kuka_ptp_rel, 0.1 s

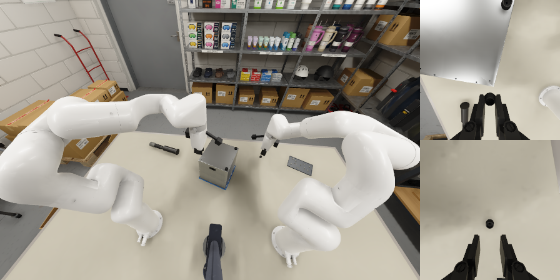R joints -32 21 38 123 -18 42 -47, 546 -288 835, 0 1 -100, 91 -42 -1, 30. L joints -108 26 151 130 -13 73 -49, 349 108 1036, 0 0 -100, -99 14 0, 15. Camera -81 9 1568, 68 8 -73, 11 -99 0

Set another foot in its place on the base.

L: PTP_REL {A1 0.07, A2 -0.06, A3 -0.17, A4 0.44, A5 -0.08, A6 -0.51, A7 0.03}
L: GRIP(8.8)
